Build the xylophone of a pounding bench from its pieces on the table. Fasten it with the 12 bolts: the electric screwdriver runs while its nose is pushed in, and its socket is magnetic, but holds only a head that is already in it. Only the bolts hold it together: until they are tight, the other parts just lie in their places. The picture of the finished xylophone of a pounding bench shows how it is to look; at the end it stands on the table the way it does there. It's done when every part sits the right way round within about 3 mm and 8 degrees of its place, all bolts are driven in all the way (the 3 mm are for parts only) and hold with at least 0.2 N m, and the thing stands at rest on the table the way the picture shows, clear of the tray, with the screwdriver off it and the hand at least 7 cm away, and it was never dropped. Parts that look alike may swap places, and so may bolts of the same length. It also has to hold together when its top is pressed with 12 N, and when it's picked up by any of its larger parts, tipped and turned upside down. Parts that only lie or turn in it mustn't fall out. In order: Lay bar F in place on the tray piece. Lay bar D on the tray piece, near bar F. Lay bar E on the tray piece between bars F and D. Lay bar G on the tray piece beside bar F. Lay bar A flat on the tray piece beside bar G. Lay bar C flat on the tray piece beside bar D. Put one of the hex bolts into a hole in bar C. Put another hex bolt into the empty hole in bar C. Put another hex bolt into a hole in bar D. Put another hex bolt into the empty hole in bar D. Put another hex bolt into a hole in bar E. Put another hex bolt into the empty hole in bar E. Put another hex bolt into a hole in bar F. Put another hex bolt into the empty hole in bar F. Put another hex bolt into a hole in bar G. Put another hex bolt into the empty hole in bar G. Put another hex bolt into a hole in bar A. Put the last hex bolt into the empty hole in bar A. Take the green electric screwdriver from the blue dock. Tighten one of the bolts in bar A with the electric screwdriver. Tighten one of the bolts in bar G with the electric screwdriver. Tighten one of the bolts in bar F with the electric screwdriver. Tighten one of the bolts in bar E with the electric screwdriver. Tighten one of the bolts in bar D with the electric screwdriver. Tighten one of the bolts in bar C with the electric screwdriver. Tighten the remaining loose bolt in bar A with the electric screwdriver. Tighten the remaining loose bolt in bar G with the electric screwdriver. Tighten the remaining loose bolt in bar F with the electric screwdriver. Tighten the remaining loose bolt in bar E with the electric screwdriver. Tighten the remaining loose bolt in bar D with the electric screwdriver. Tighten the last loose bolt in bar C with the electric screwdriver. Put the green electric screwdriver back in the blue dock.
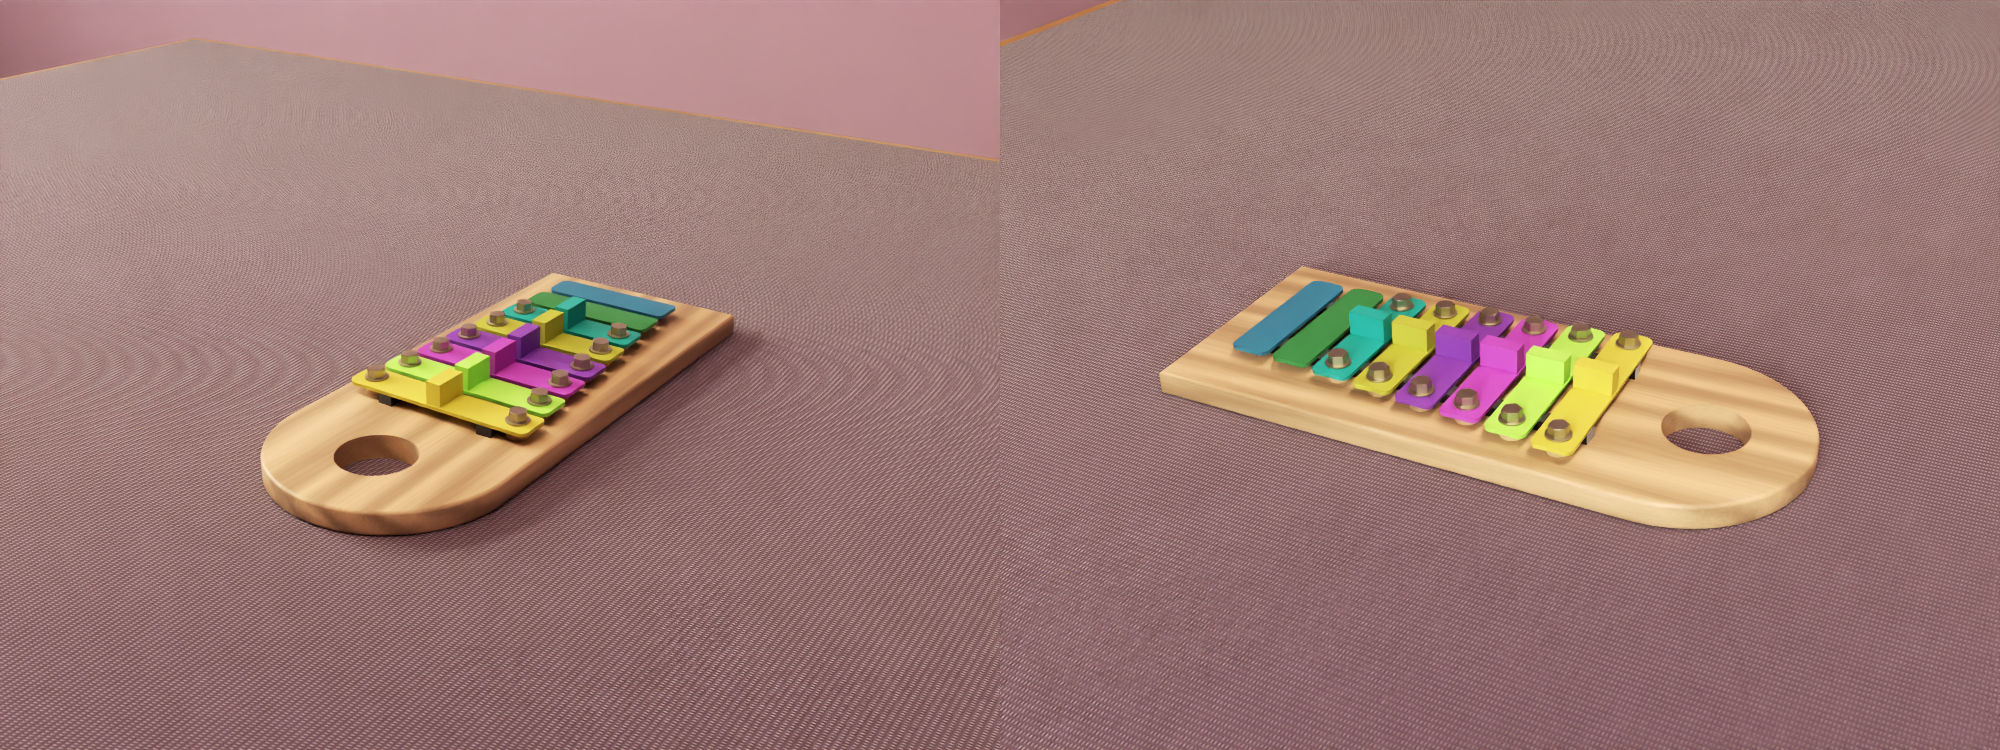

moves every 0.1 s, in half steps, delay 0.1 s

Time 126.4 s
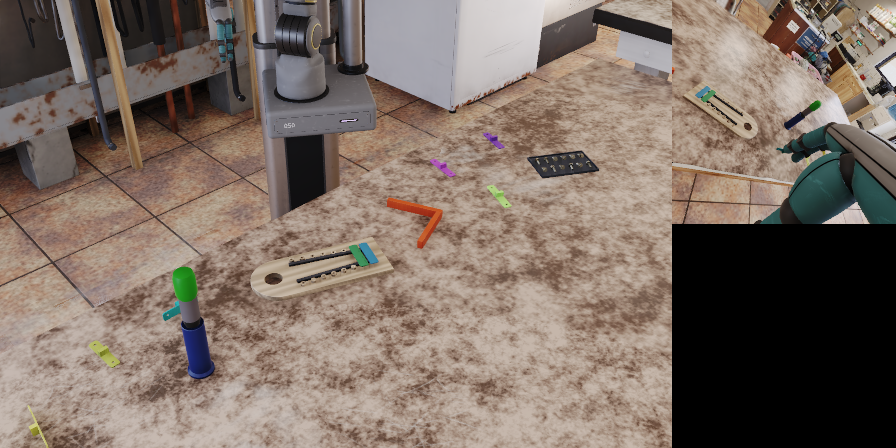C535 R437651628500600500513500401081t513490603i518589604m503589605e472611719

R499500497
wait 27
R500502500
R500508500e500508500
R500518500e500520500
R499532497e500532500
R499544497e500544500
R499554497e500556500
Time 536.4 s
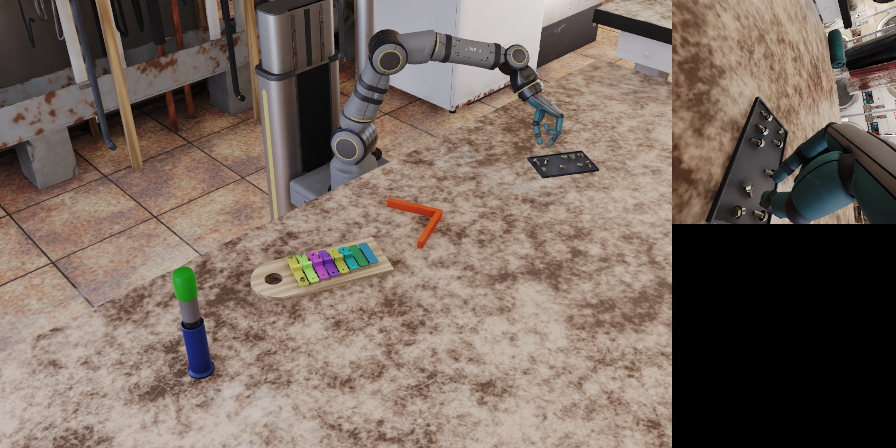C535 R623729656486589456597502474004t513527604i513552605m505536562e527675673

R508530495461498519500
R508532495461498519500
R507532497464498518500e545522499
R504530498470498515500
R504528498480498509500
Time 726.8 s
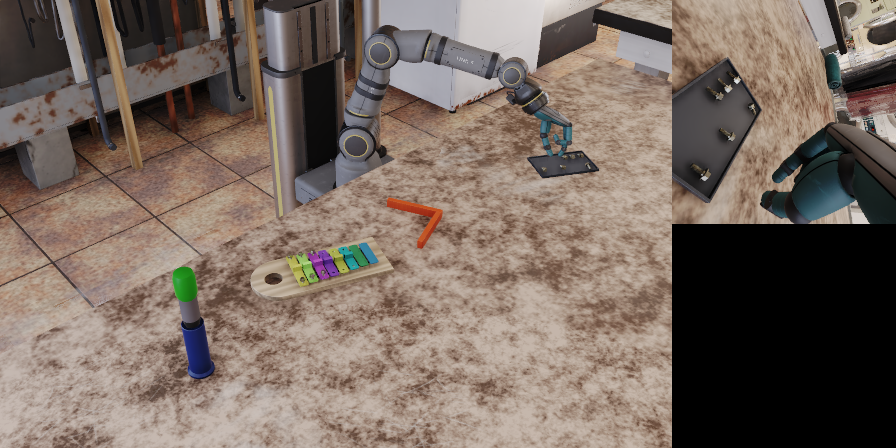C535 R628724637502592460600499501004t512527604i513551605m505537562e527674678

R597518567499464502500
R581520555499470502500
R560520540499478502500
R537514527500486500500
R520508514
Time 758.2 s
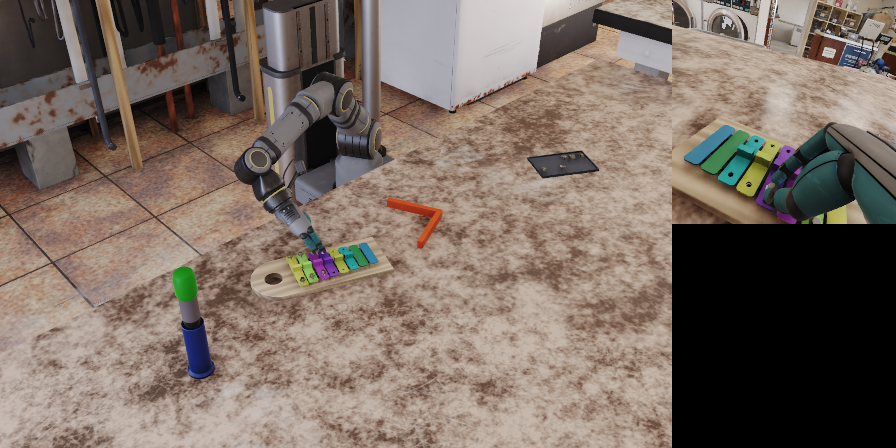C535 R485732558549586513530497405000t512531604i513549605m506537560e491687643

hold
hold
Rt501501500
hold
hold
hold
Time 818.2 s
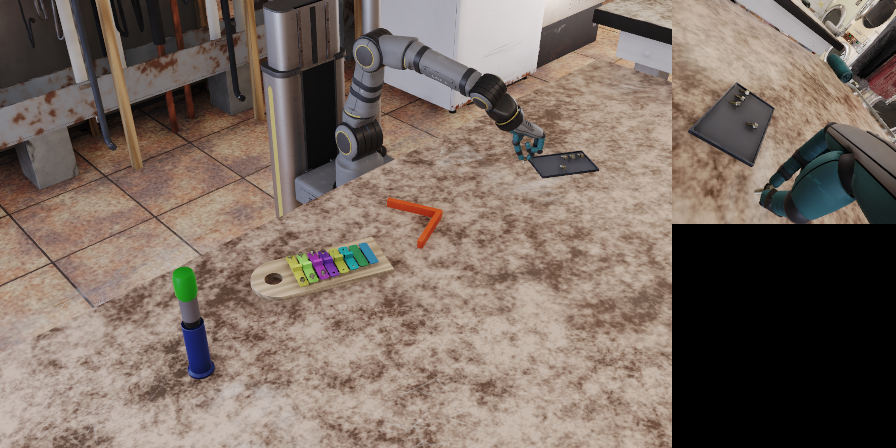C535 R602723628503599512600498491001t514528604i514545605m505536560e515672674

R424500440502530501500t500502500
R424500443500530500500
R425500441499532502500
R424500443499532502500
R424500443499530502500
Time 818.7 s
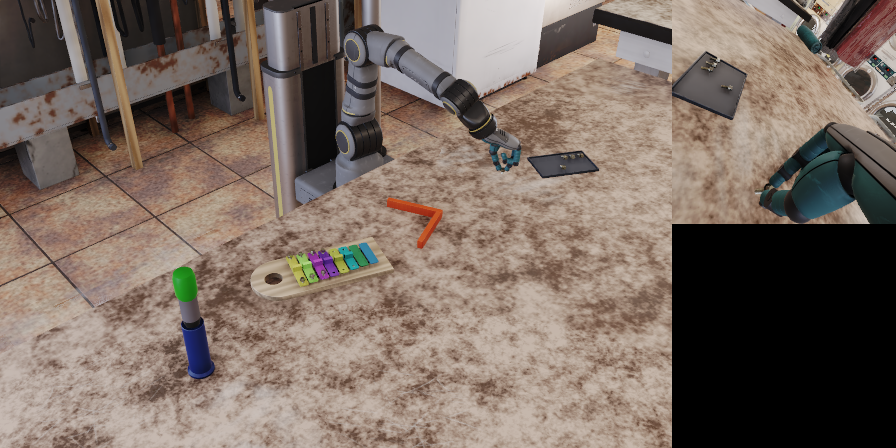C535 R587724616506599511595498470001t513528605i514545605m505536560e511671678

R424500443500530500500
R424500443500530500500
R423500442500532500500
R423500442500532500500
R424500440500532500500
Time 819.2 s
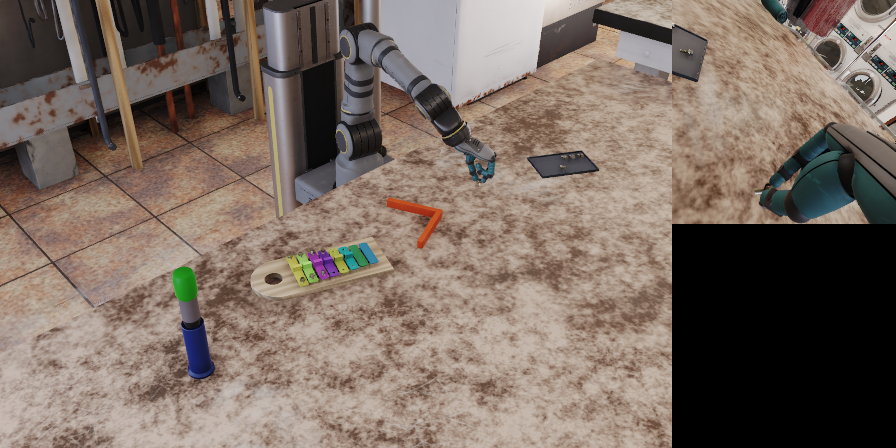C535 R572724604508599510587498450001t513528605i514545605m505536560e508671680

R424500440500530500500
R424500443501530503500
R424500443501530503500
R424500443499530502500
R425500441500532500500
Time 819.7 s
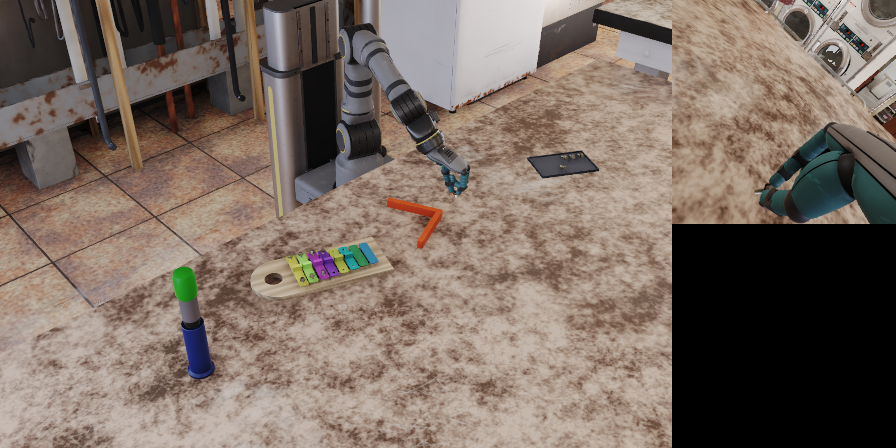C535 R558724594509599508575499434001t513528605i514545605m505536560e508671679

R425500441500532500500
R425500441500532500500
R424500443500530500500
R423500442500530500500
R423500442499530502500
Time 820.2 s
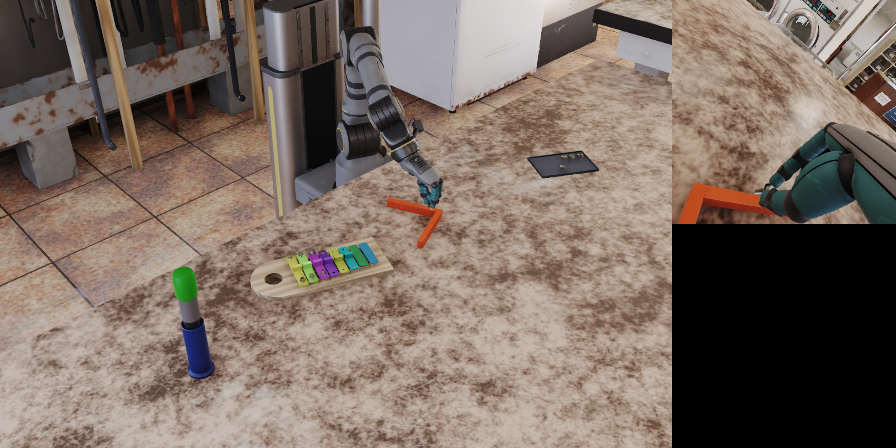C535 R543724582511599506559499419001t513528605i514545605m505536560e508671676

R424500440499532502500
R425500441499532502500
R425500441500532500500
R425500441500532500500
R425500441498530499500
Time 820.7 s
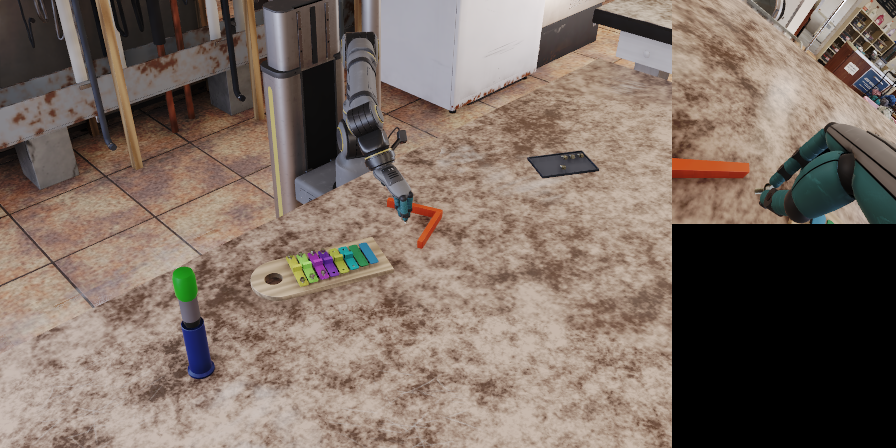C535 R527724570512599504540499408001t513528605i514545605m505536560e508672669

R424500443499530502500t499502499
R424500443499530502500
R424500443499532502500
R424500443500532500500t500502500
R424502443498532499500
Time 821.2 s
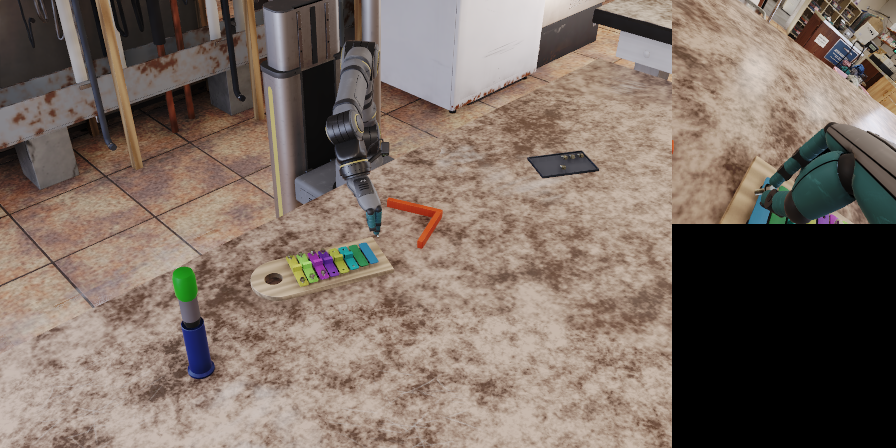C535 R512724559512599501520499402001t513528604i514545605m505536560e508675661

R426506444500530500500
R430512446499528502500
R435516449499528502500
R444518457499524502500t501502499
R454518463498520499500
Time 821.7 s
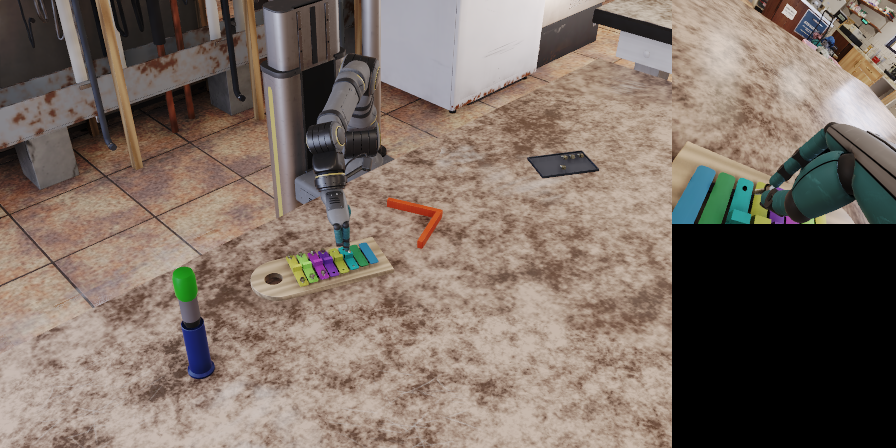C535 R497725548512599499499499400001t513528605i514545605m505536560e507680650

R465516472498514499500
R478512482500510500500
R487506490
R495502497499502502500
hold
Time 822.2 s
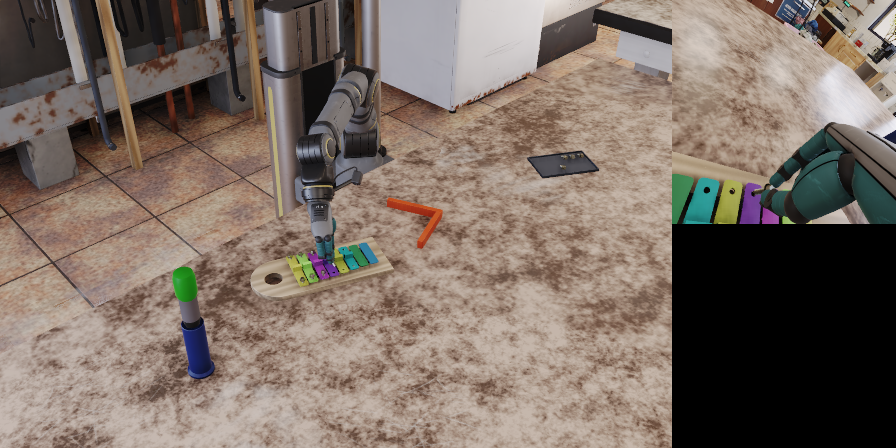C535 R490728542512599498488499401001t513528604i514545605m505536560e506683645

hold
hold
R501500498
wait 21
R500500500501500498500
R500504500499500497500
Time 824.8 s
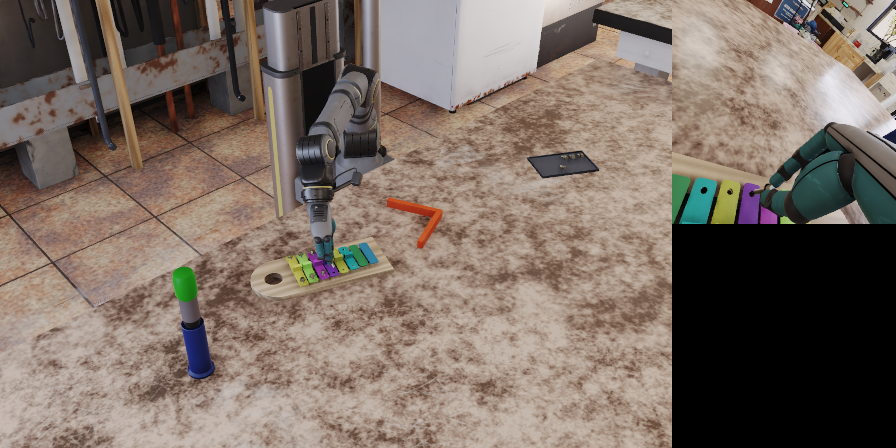C535 R490728542511599497488498401001t513528604i514545605m505536560e506683645

R500508500499502495500
R500510500498502492500
R498512499497502489500
R498510499497500489500
R498510499496500491500
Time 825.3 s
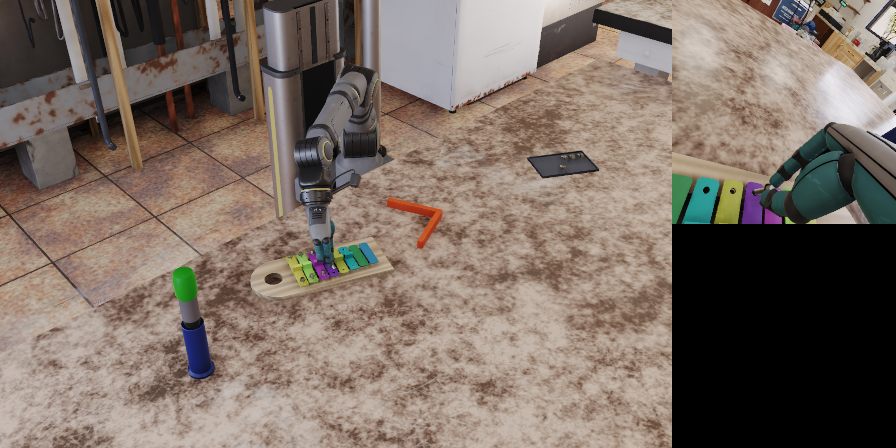C535 R490730542516599496487498401001t513528604i514545605m505536560e505683645

R500508500
R500506500
R498504499
hold
R498502499
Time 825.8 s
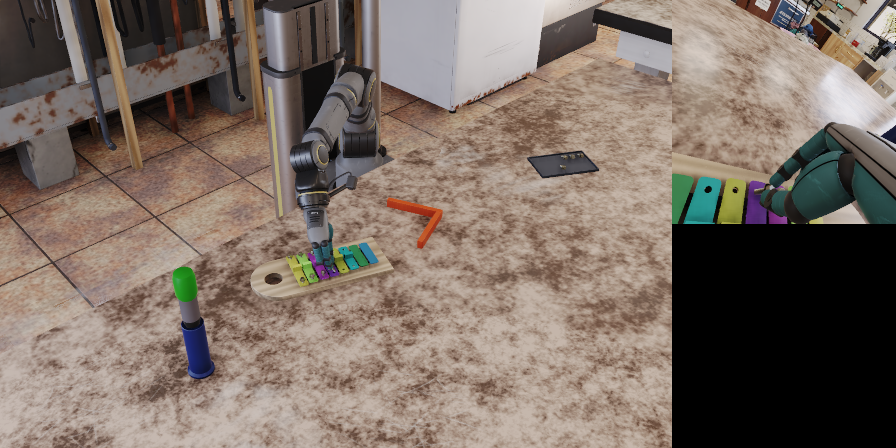C535 R489732542519598494487497401001t513528604i514545605m505536560e505683645

R498502499
R498502499501500503500
R501500498501500510500
R505500499503500523500
R512498500504500533500
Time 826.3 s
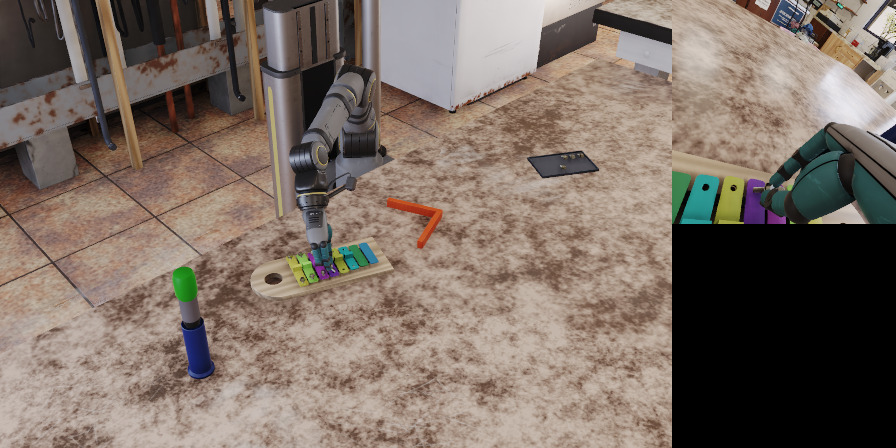C535 R489732542517598495487497401000t513528604i514545605m505536560e506683645

R514498499505500538500
R515500498505500543500
R515502498505500543500
R515502498505500543500
R515504498504500540500
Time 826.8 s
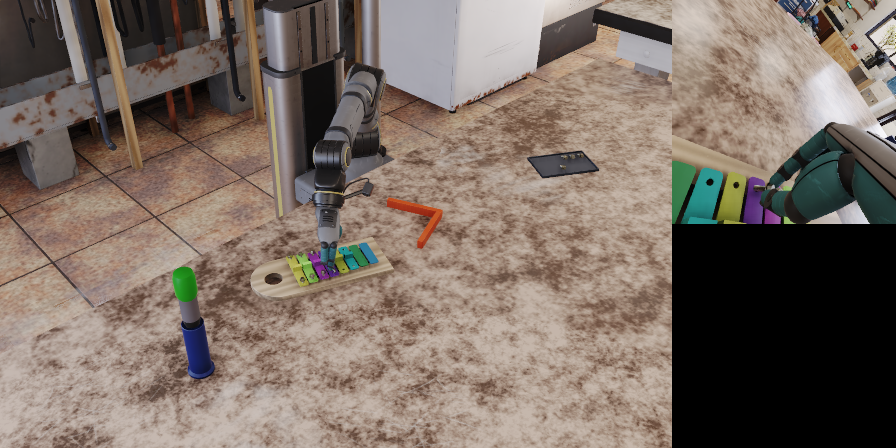C535 R490732542493600498488497401000t513528604i514546605m505536560e511683645

R513504498503500534500
R510504499503500523500
hold
hold
hold
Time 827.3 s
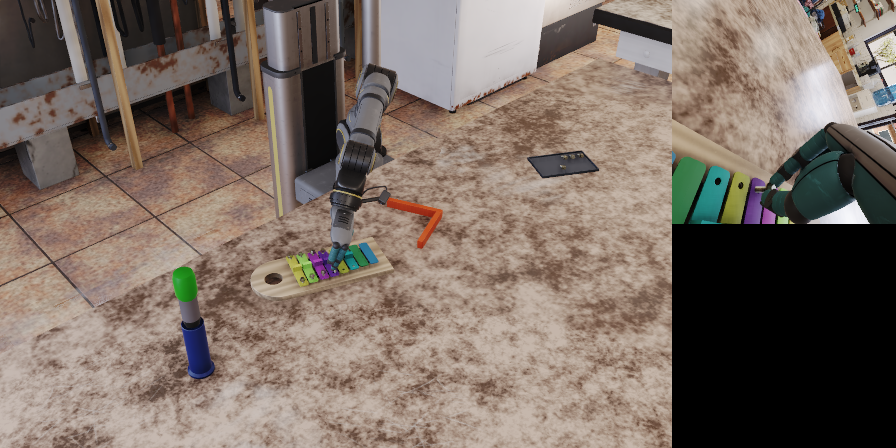C535 R492732542472596500489497401000t513528604i514546605m505536560e518684645

hold
hold
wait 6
R500502500
R498500499
hold
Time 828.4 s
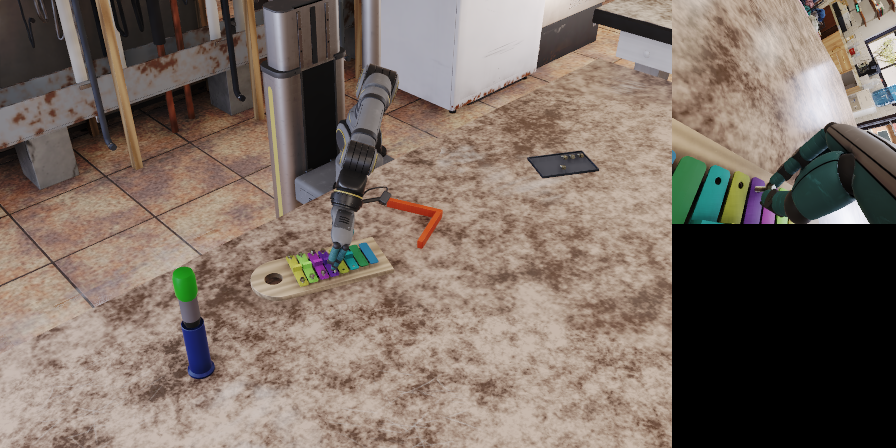C535 R492732542471596500489497401000t513528604i514546605m505536560e518684645

R500498500
hold
R501496498
R498494499500500496500
R496492500498500487500
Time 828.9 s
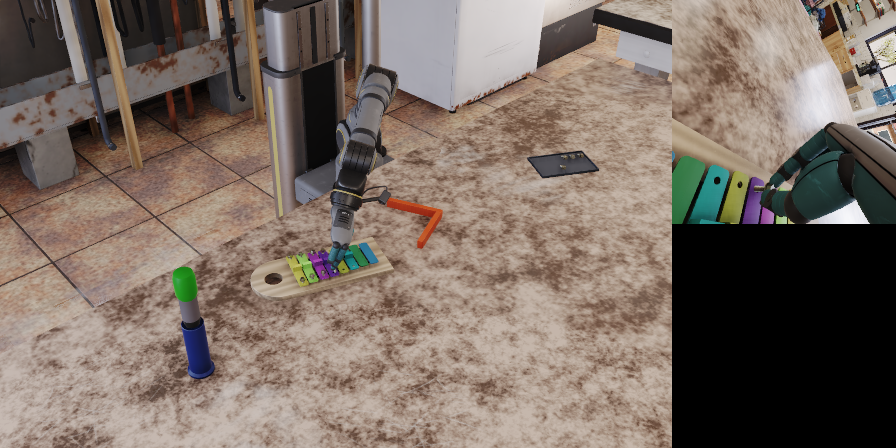C535 R492731541472596500489497401001t513528604i514546605m505536560e517684645

R493494500497500477500
R490494501497500470500
R490496501497500463500
R487496502496500460500
R487498502494500459500
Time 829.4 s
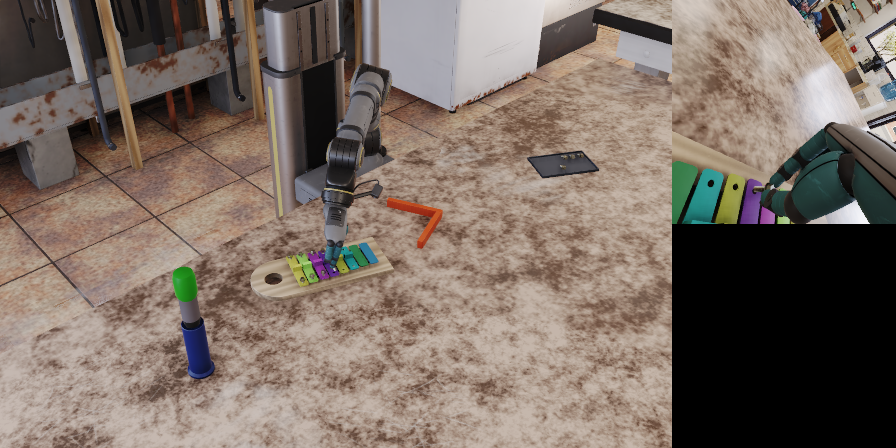C535 R491730542486599499488497401001t513528604i514546605m505536560e513683645

R487498502494500459500
R488498500495500462500
R490498501496500467500
R493498500498500476500
hold
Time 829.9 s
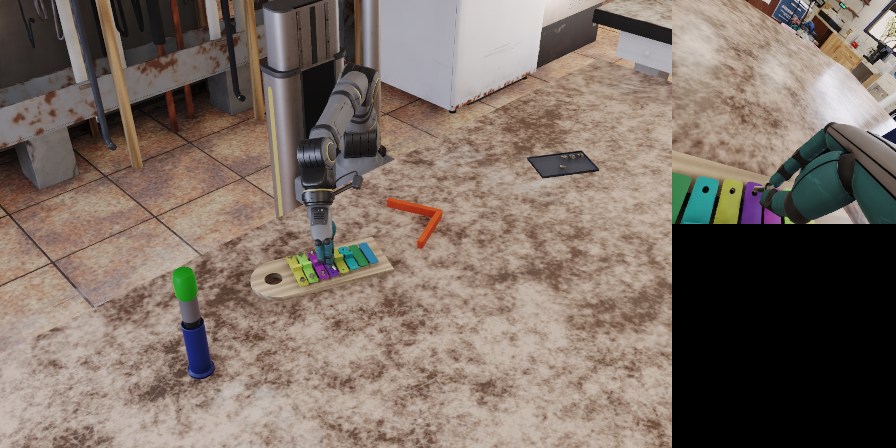C535 R490730542515599495487497401001t513528604i514546605m505536560e505683645

R498498499500500493500
hold
R500500500
hold
hold
hold
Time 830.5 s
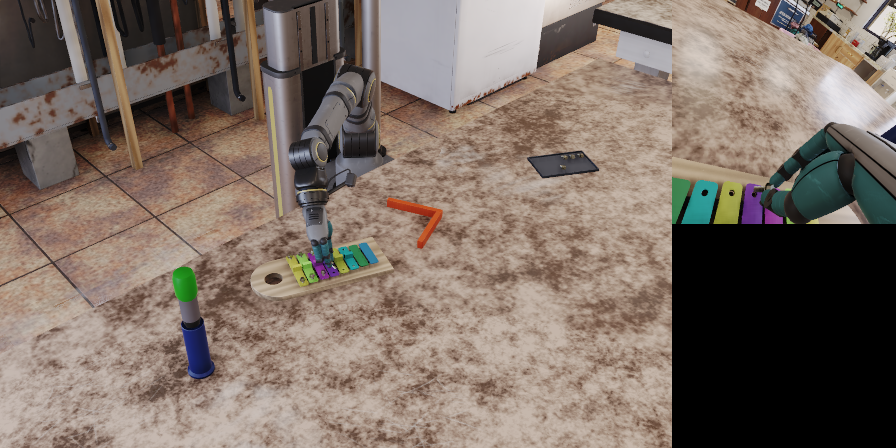C535 R489730542520598495487497401001t513528604i514546605m505536560e504683645

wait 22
R500500500501500503500
R501502498501500505500
R503504499503500511500
R504508498503500514500
R505508499503498514500
R503508499
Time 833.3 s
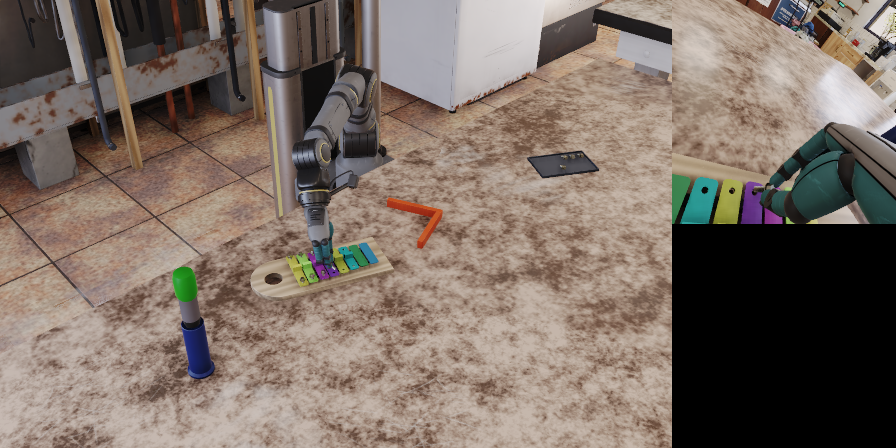C535 R490731542514599496487498401001t513528604i514546605m505536560e506683645

R501506498
R498504499
hold
R497502501
R497504501502500501500t499501500
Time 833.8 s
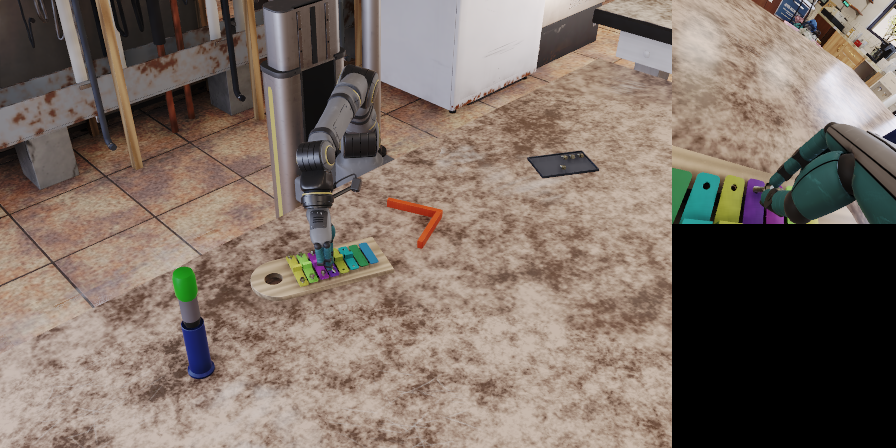C535 R489732542511599497488498401000t513528604i514545605m505536560e506683644

R500502500501500505500
R501500498501500510500
R507498500501500522500
R510498499504500533500
R514498499504500540500
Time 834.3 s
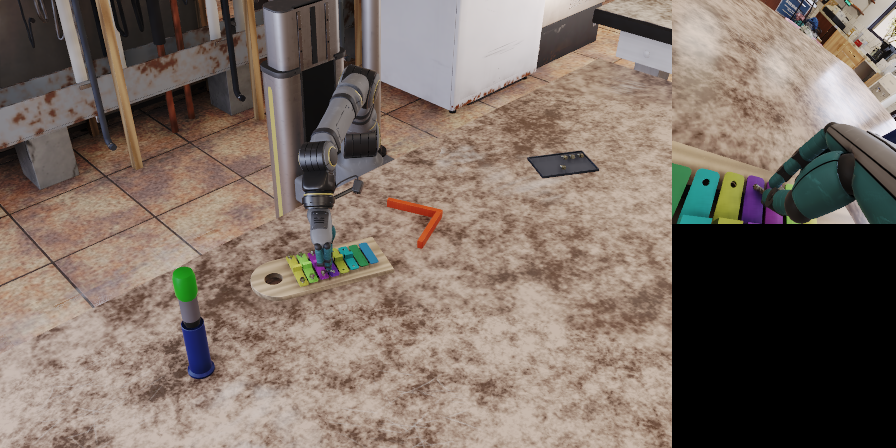C535 R489732542504600498488498401000t513529604i514544605m505536560e509683645

R498500499500500493500
hold
hold
hold
hold
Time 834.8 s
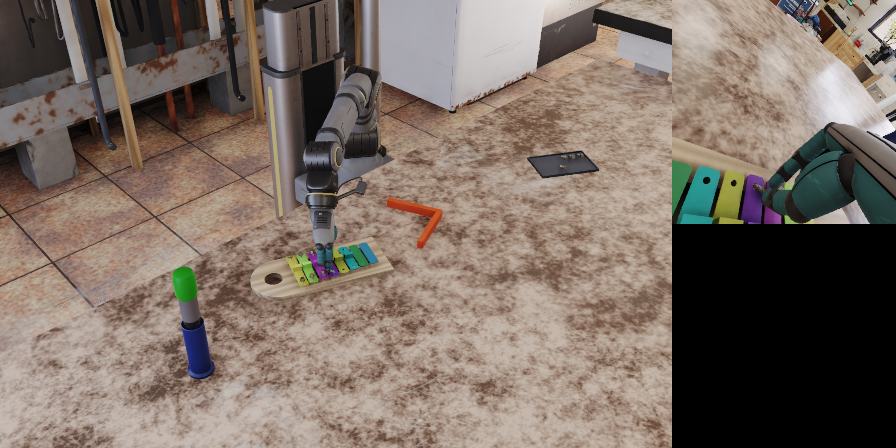C535 R489732542504600498488499401000t513529604i514544605m505536560e508683644

hold
hold
Rt500499500i499503500m500500501
Rt500498500i499507500m500500502
Ri499507500
hold
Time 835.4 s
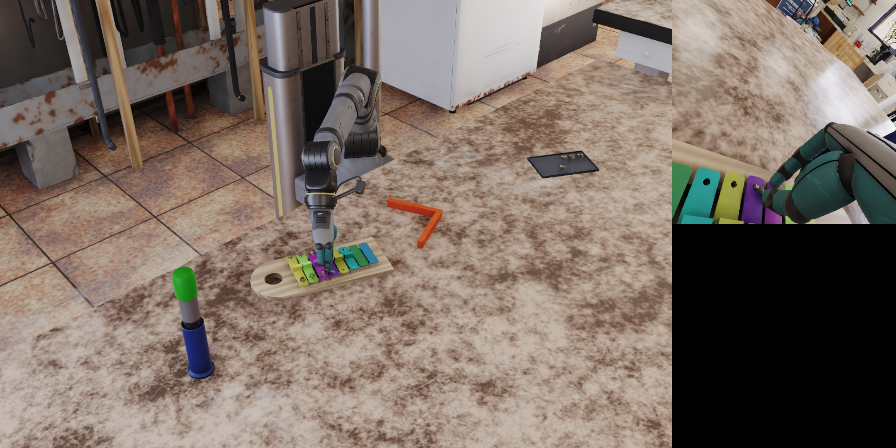C535 R489732542505600498488499401000t513529604i514546605m505536561e508683644

hold
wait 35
R500496500
R500490500
R499478502
R499464502
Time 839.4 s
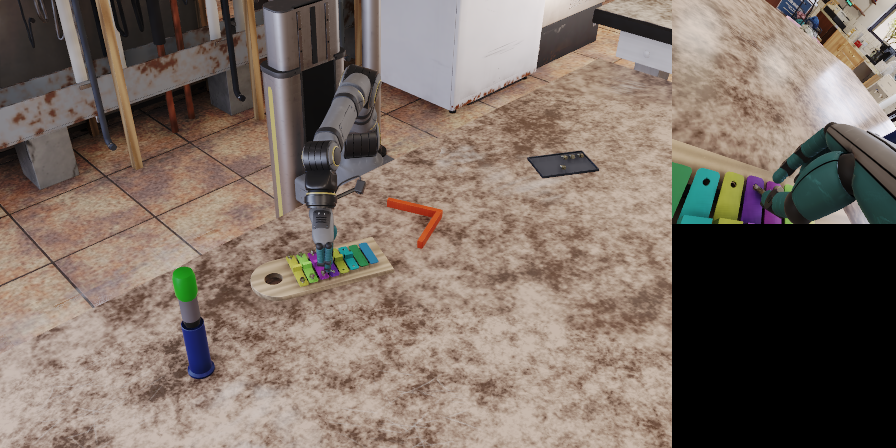C535 R489731542505600498488499401003t513528604i513551605m505536562e508683645

R499460502
R499462502
R500474500
hold
hold
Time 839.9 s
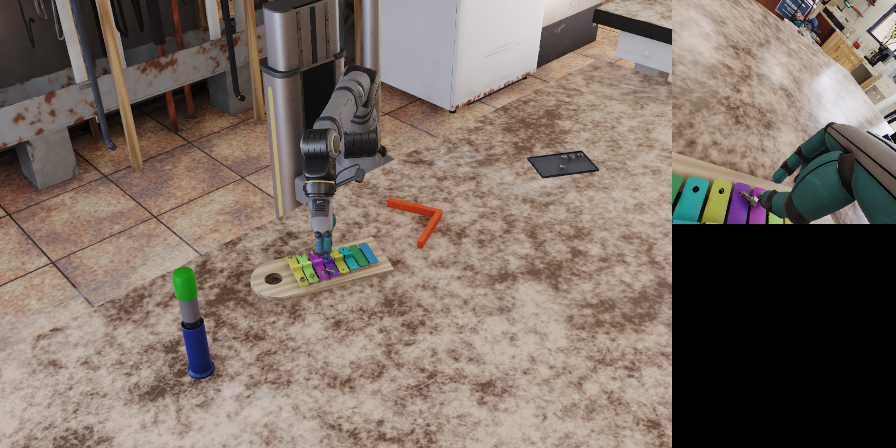C535 R489724542505600498488498401003t513528604i513551605m505536562e507683645

hold
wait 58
R507498504
R516498512504498500500
R534498525510494499500
R553500541516490500500
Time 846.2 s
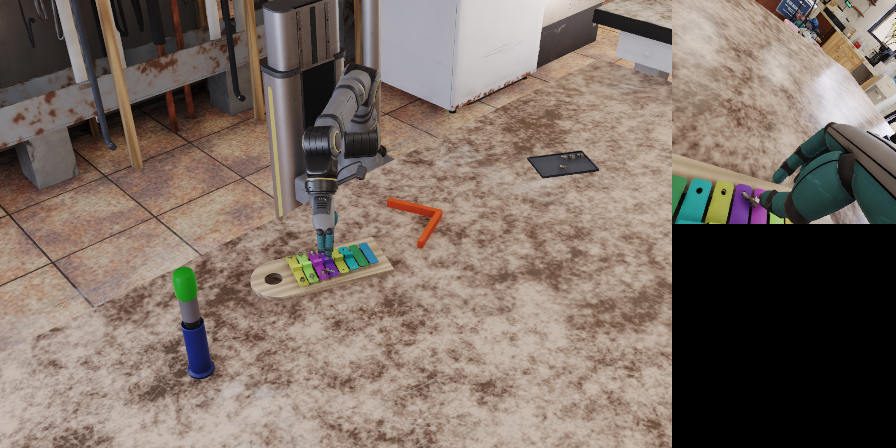C535 R490724543505600499489500401003t513528604i513551605m505536562e508683645

R575498559522488502500
R591498573528486503500
R596496576530484504500
R592496572528484503500
R577498558524488503500
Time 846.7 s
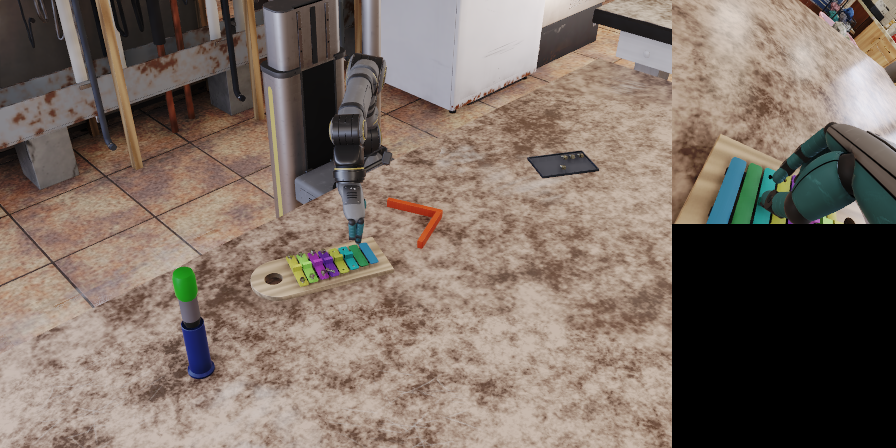C535 R508724557502598517499517402003t513527604i513551605m505536562e512678653

R558500544520490502500
R536500529
hold
R509498505
hold
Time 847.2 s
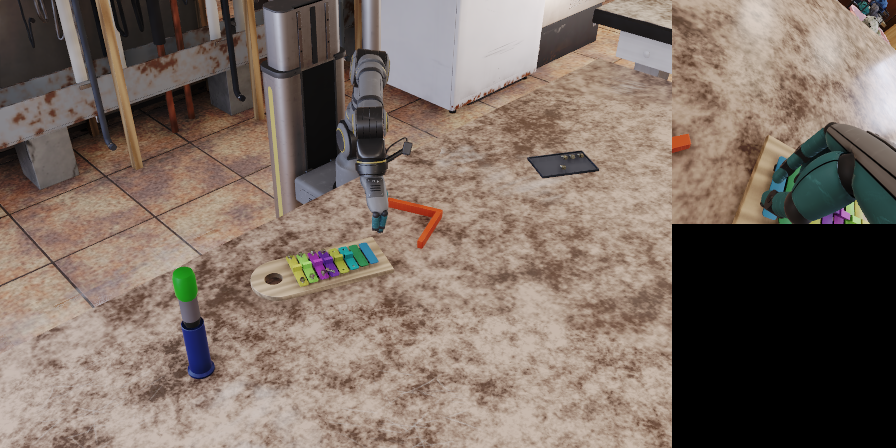C535 R516724564500597526503526403003t513527604i513551605m505536562e513677655

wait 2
R500500500
B500498500
B500489500
B501474500
B501459500
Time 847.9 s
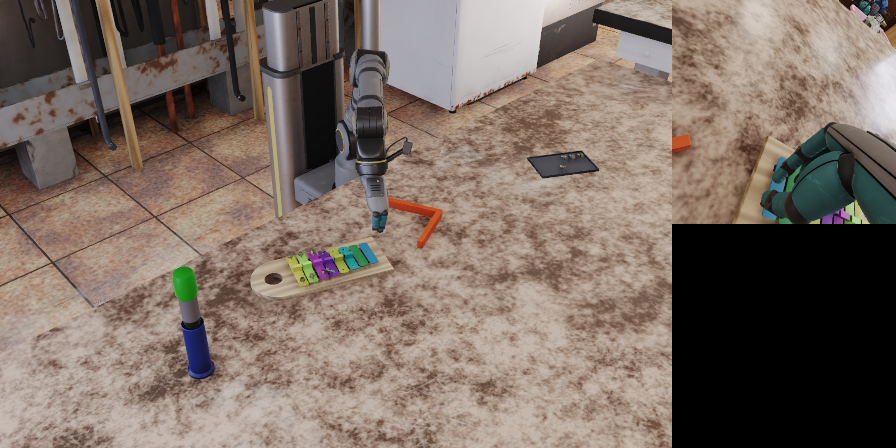C535 R515723563500597526503526403003t513527604i513551605m505536562e512677654

B502449500
B502446500
B501448500
B501456501
B501469501
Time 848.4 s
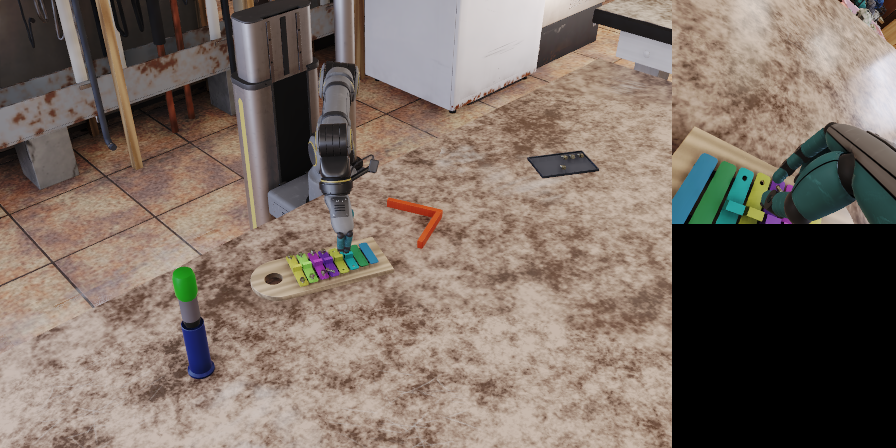C535 R496724545500597526503526403003t513527604i513551605m505536562e494677637

B501485500
hold
hold
hold
hold
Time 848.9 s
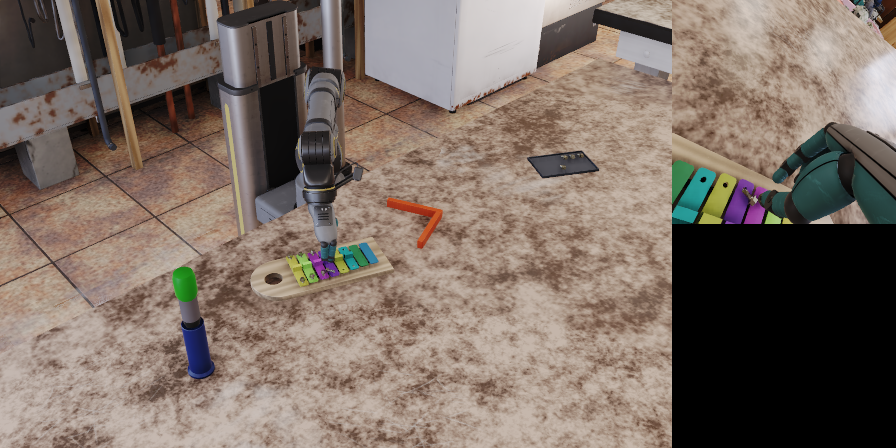C535 R490724540500597526503526403003t513527604i513551605m505536562e488677631

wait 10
Rt500501500i500499500
Rt502507494i500497500
Rt504514480i501494501
Rt504509471i501491500
Rt503504472i501493499
